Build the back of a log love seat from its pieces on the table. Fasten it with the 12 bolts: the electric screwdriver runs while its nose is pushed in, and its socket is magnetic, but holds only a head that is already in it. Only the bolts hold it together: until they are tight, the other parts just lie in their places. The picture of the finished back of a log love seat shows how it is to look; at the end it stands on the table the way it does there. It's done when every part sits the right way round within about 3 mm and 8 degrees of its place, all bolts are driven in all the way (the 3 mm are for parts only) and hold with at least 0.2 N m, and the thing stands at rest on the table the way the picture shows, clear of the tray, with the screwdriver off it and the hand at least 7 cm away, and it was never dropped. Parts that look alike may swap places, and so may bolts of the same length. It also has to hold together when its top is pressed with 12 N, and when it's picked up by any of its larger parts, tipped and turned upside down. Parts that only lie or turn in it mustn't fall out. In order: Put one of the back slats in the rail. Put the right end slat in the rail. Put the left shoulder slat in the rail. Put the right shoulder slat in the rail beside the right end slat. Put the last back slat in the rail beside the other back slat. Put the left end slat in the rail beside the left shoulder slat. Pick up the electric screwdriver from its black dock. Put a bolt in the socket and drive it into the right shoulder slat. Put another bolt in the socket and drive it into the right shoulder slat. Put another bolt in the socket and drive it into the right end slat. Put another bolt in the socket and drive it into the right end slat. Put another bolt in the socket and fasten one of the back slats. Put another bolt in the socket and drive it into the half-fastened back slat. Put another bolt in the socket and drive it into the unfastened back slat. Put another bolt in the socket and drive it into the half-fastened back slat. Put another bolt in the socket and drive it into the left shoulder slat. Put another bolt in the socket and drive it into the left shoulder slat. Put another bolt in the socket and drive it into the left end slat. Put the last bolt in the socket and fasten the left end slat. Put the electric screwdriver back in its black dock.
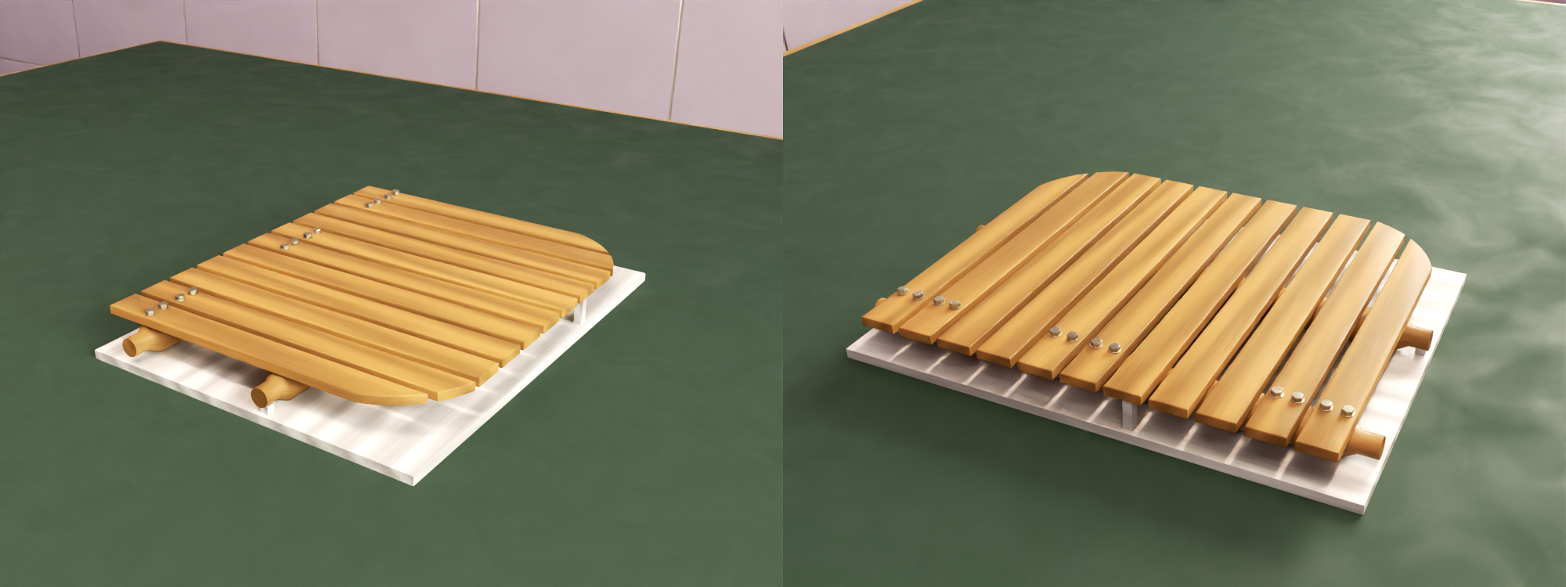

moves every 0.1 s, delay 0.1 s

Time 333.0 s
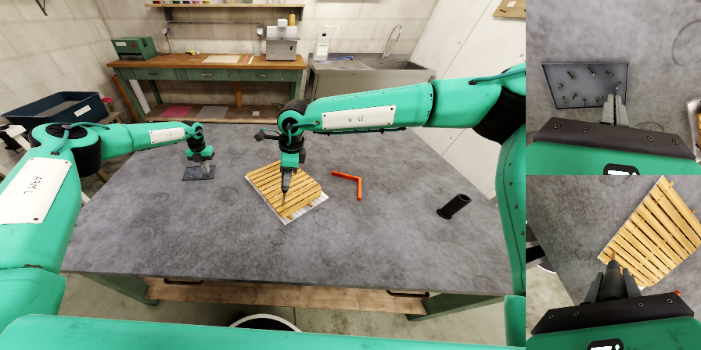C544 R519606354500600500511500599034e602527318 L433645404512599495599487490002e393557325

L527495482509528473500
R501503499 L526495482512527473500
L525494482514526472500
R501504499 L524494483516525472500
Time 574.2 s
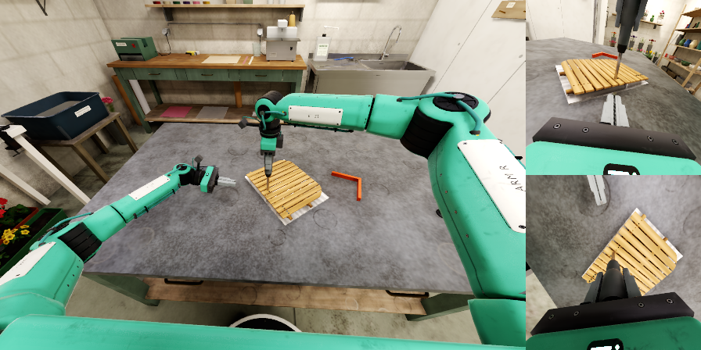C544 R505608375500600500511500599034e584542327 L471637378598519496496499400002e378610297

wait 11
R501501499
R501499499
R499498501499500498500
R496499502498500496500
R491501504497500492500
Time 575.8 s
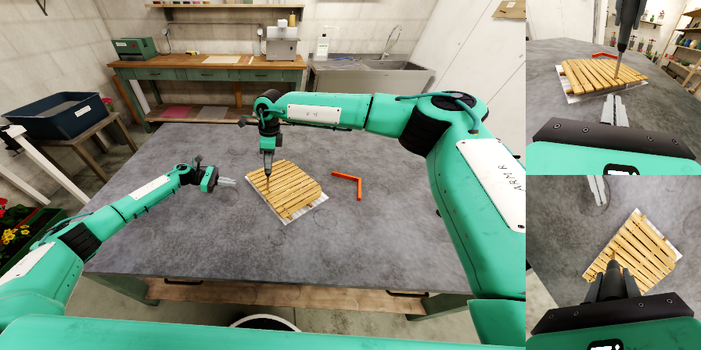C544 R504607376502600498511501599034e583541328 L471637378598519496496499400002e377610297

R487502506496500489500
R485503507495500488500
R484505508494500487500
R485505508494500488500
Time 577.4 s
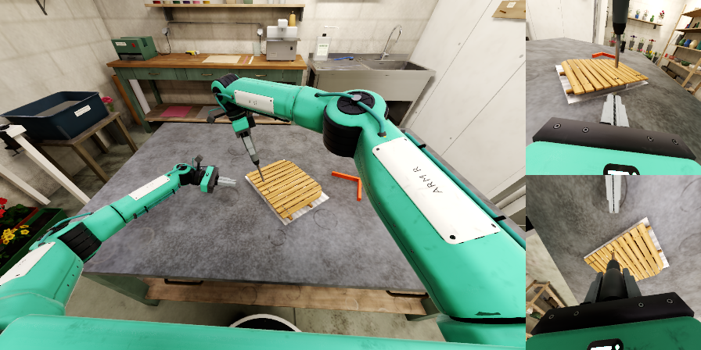C544 R489596382530595486481520596034e542541327 L471637378598519496496499400002e378610297

R484485499494458515500
R483488498496458514500
R482489498498457514500
R481491498499458513500
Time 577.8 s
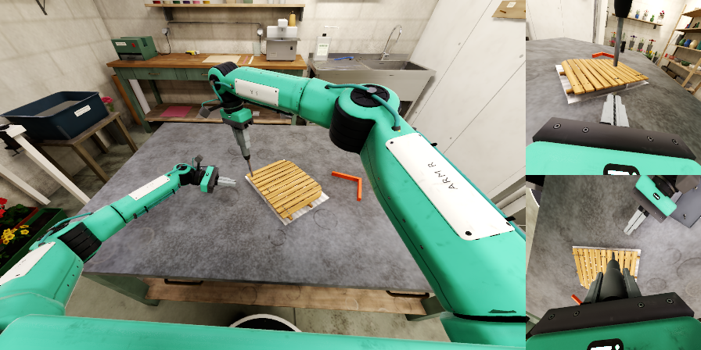C544 R481591382516598493426516565034e546539327 L471637378598519496496499400002e378610297

R480492497500459511500
R480496497502464509500
R481501497502472507500
R488505498501483504500
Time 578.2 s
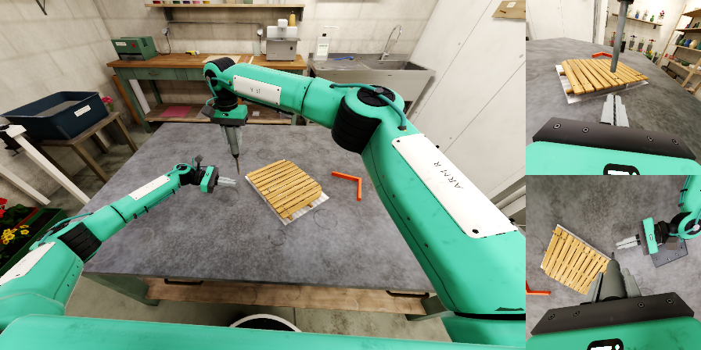C544 R473589381503600499401503515034e548539327 L471637378598519496496499400002e378610297

R495508499501493502500
R500506499
R502502498
hold
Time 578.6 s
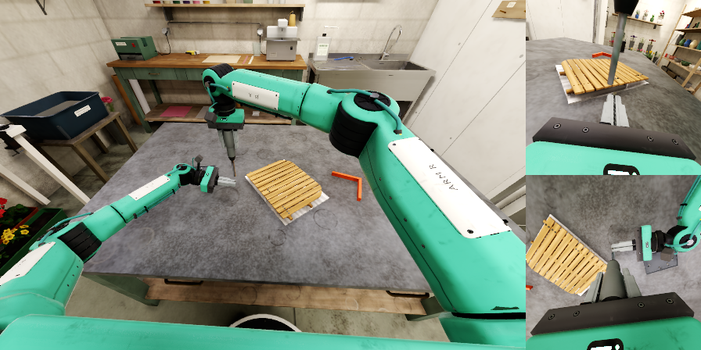C544 R470592381500600500400500504034e547542328 L471637378598519496496499400002e378610297

hold
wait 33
L501497500
L501494502
L500492505
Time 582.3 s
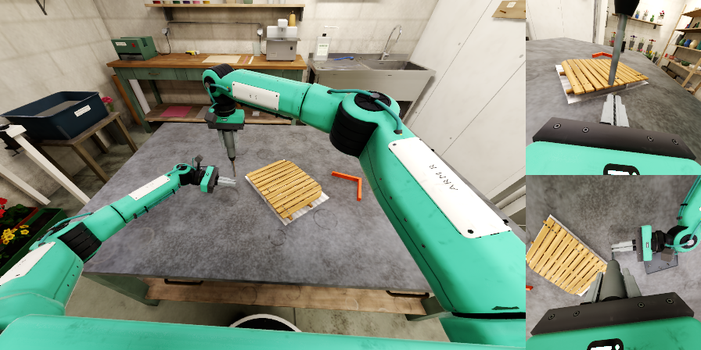C544 R470592381500600500400500504034e548542328 L471636378598519496496499400002e378610297

L500491506
L501492504
L501493501
L501495499
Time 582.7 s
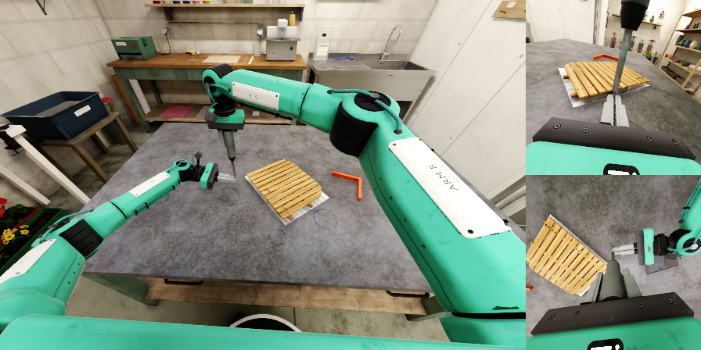C544 R470593381500600500400500504034e548542328 L471633381598519496496499400002e378609299

L501495499
hold
hold
R501499499500512500500e496498499 L500498499
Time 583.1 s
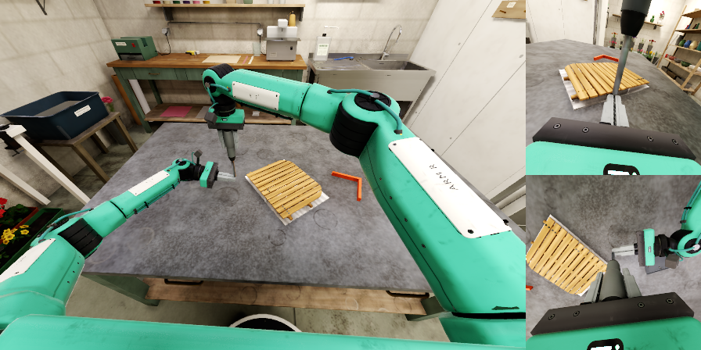C544 R470592381500600500400500504034e548542328 L471632381598519496496499400002e378609299

R501498499500530500500
R501498499500545500500 L501497498
R501498498500552500500 L502499497
R501498498501554500500 L502498498
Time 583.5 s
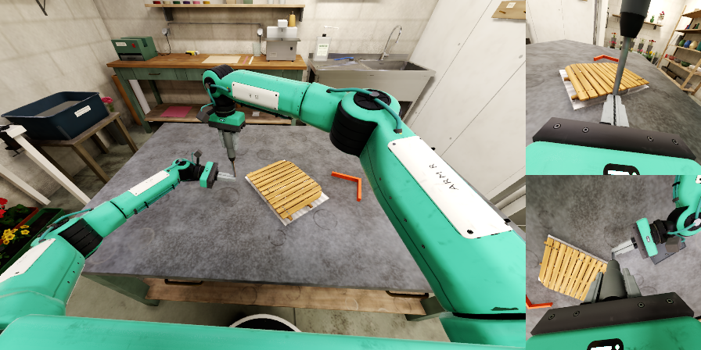C544 R470593381500600500409500541034e547541328 L471632381598519496496499400001e378609299

R500498498501554500500 L502498500
R501498499501554501500 L501498501
R500498499501554501500 L500498500
R500498499501555501500 L500498498
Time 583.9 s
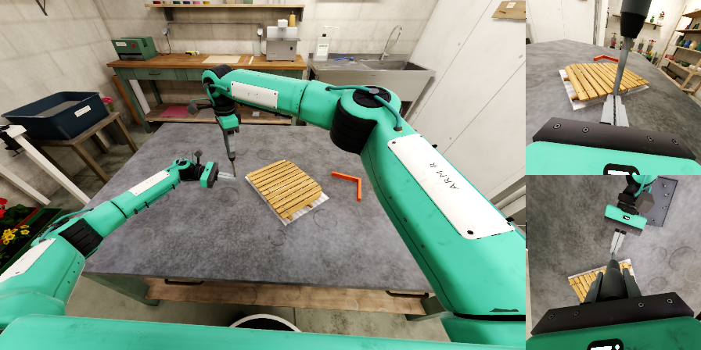C544 R470593381501600500465500594034e547539327 L471632381598519496496499400001e378609299

R500499499500555500500
R501499499501529500500 L501498497
R501498499501492500500
R502498499501477501500 L502498499
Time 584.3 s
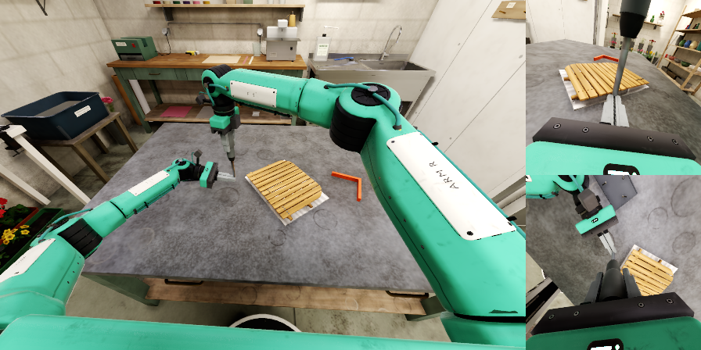C544 R470593381501600499531500595034e546538327 L471632381598519496496499400001e378609299

R501498500501486501500
L501498499
hold
hold
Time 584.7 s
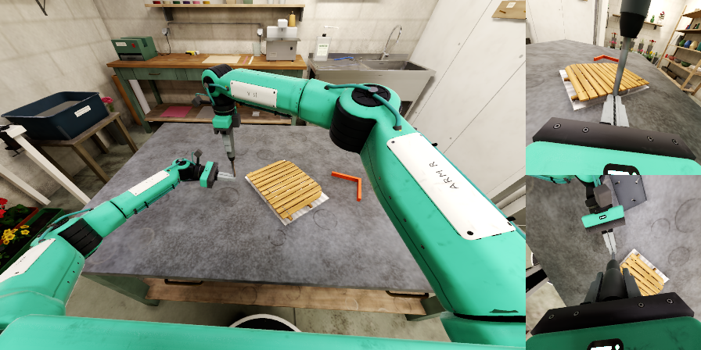C544 R470593381501600499511501599034e546539327 L471632381598519496496499400002e378609299

hold
hold
hold
R501499499
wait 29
L501499498500500500514
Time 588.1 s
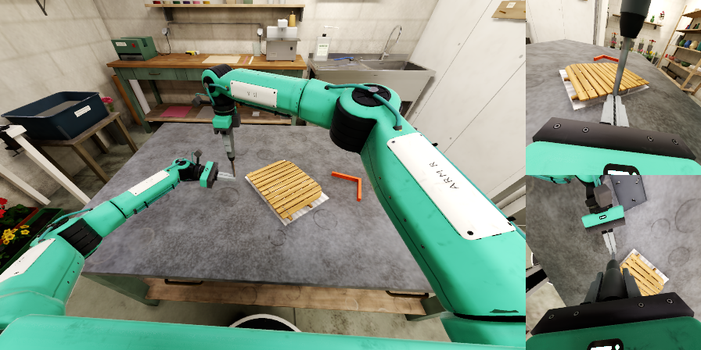C544 R470593381500600499511501599034e546539327 L471632381598519496496499400002e378608299

L501499498500500500508
hold
L501499499
hold
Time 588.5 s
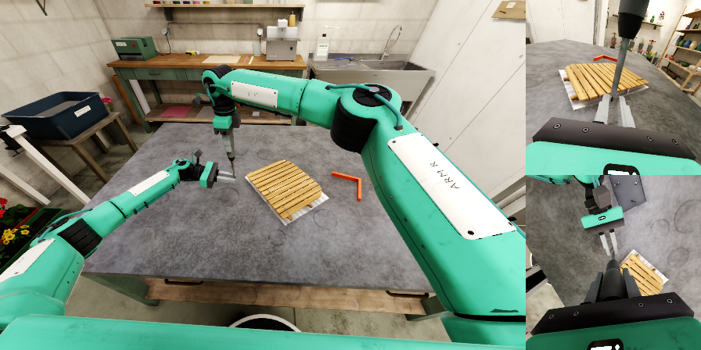C544 R470593381500600500511500599034e547539327 L471632381598519496496499400016e378609299

hold
hold
R504494498 L496500499
R508489497e502493499 L489501500
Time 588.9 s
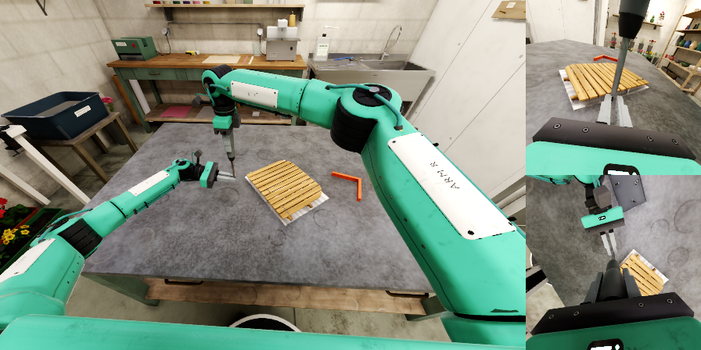C544 R470593381500600500511500599034e547539327 L471632381598519496496499400010e378609299

R519490497 L478503503496499504500
R532494496 L469505506490498511500
R544501495 L466505509484496517500
R549507494 L468506510480493521500
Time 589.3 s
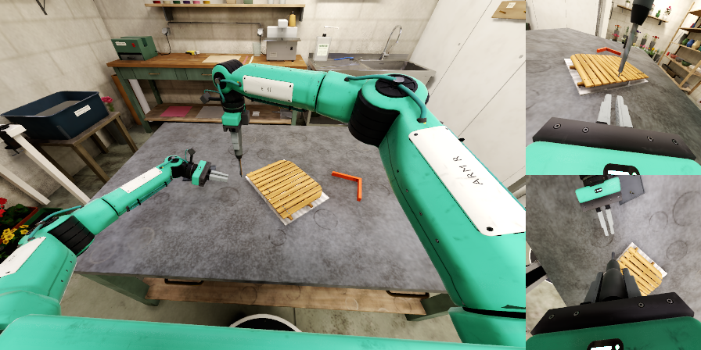C544 R480590380500600500511500599034e555535327 L460634383596528496499489401010e375605298

R549511493 L468506511478490524500
R546513493 L469505511477489525500
R537513494 L471504510478487525500
R529514495 L472504510480484526500
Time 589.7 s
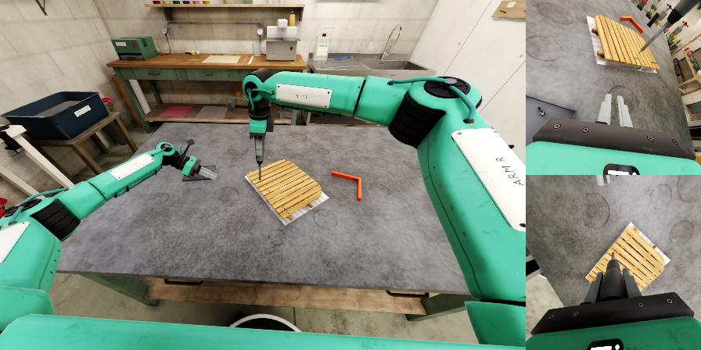C544 R499596378500600500511500599034e575536327 L447637388582557494521461411010e371592302

R517513496 L472504510481482527500
R507511498 L473503511483480527500
R501506499 L472502512485479527500e510472517
L472501512487478526500
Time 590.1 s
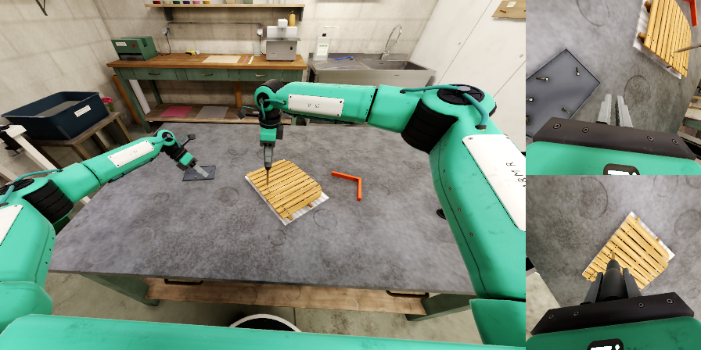C544 R504601378500600500511500599034e583538327 L434639392557582494559454434010e372581307

L471500512489476526500
L469501511491475526500
L468502511494477525500
L467503513496478523500
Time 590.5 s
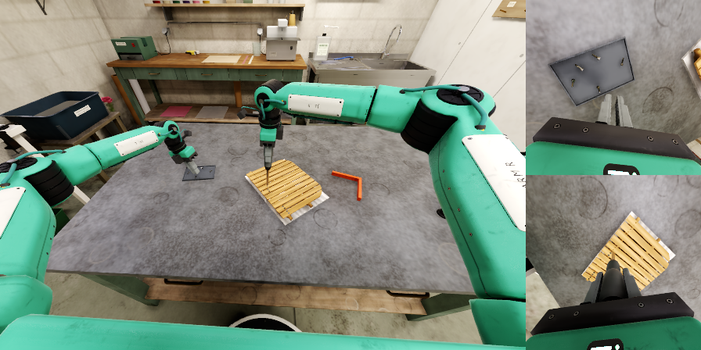C544 R504601378500600500511500599034e583539327 L421640398525597494591474467010e376570313

L470505513498481519500
R501499499 L474508511499485515500
L483511506500491510500
L492511502
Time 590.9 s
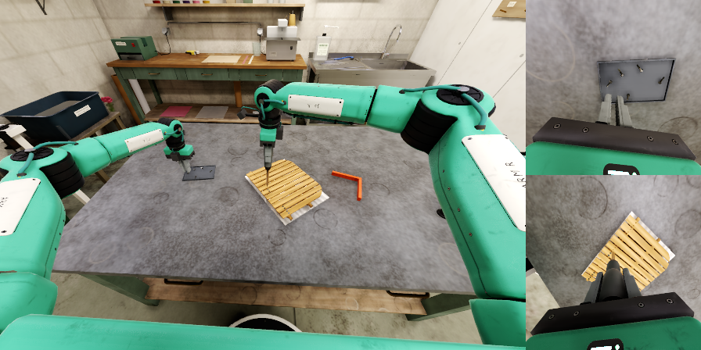C544 R504601378500600500511500599034e583539327 L409643403502600494600498492010e381567317

L499508499501499501500
hold
L501499498500500500500
hold
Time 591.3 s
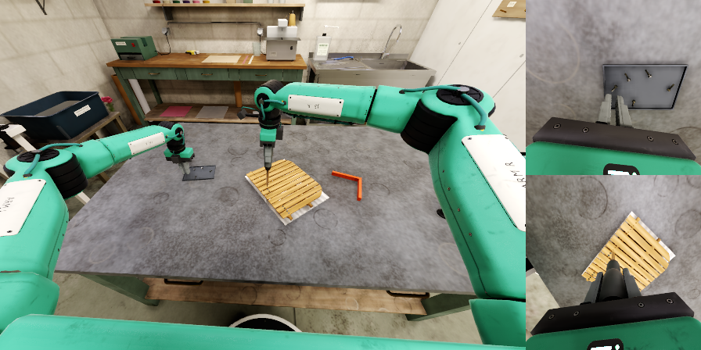C544 R504601378500600500511500599034e583539327 L407646403500600495600500494010e382568318

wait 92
R500498499
R498500499
R496501499
R497502500
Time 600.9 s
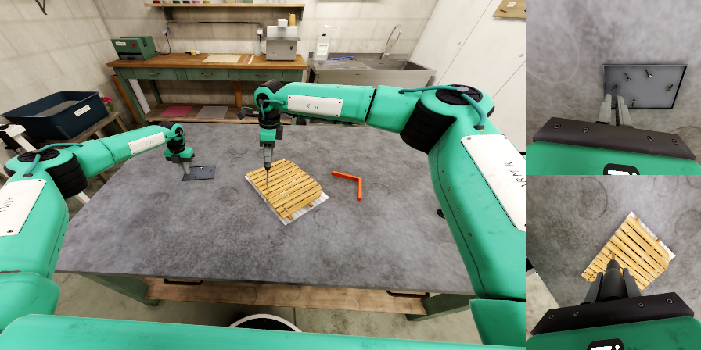C544 R504602378500600500511500599034e582539327 L407646403500600495600500493010e382568318

R499501500
R501500499
R501500499 L501499500500502500500
R501500498 L501499503501506500500
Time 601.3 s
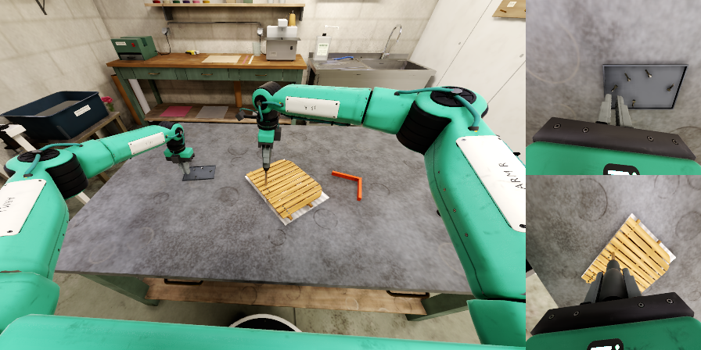C544 R503603378500600500511500599034e581540327 L407646403500600495600500493010e383568318

R501500498 L502500506502512500500
R501500498e497499501 L502500507502518499500
R501500499 L503501507502522499500
R501499499 L503501507503521500500
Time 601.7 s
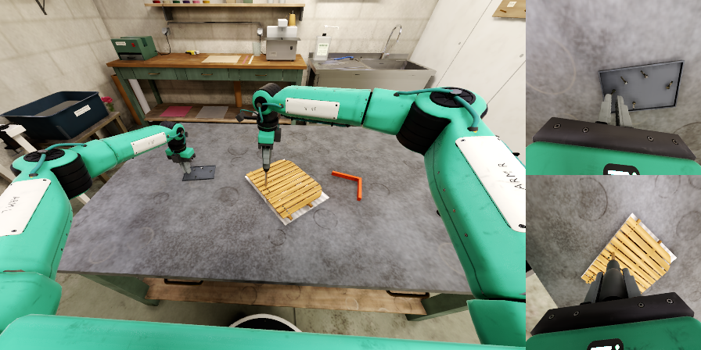C544 R503604378500600500511500599034e581540327 L408647406500600496597499477010e384569319

R501500499 L502503505503517500500
L501504503502512500500
L501505501501508500500
L501504500
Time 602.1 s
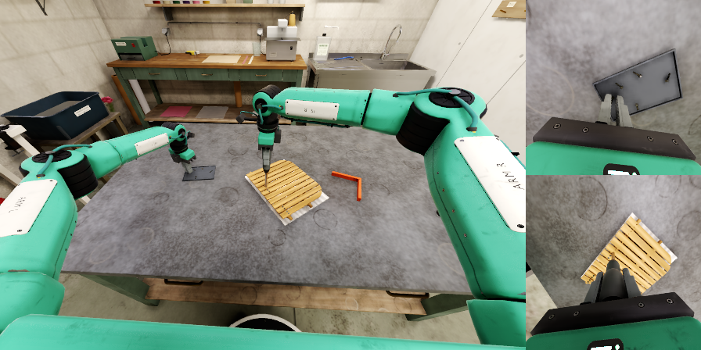C544 R503605378500600500511500599034e581540327 L408649408500600500588500453010e386571320

L501502499500501500491
hold
hold
hold
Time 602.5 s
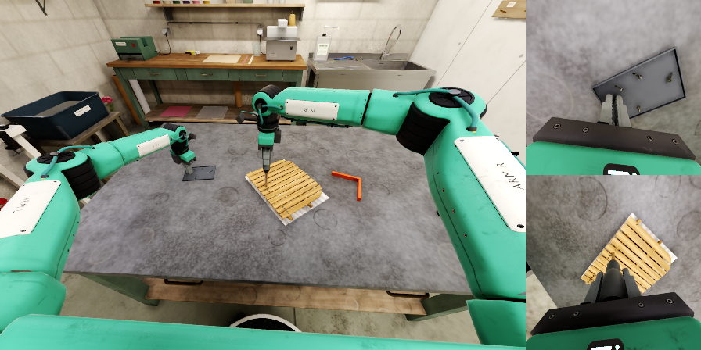C544 R503605378500600500511500599034e581540327 L408650409500600500587500450006e387572320

L502497498
L503493497
L504490496
L508493494
L510499494
